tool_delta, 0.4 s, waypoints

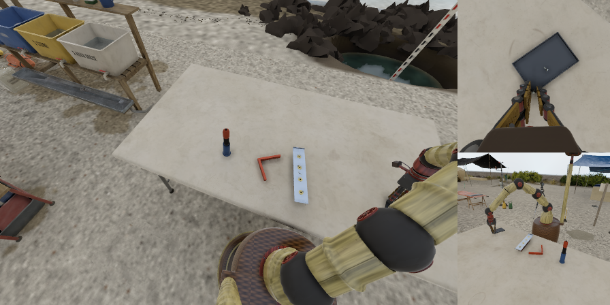R 780 818 247, 7 96 -26, -93 -3 -36, 14. Base. Camera 852, 0 85 53, 100 0 0

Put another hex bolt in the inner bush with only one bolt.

R496500498500529507500 B500500500
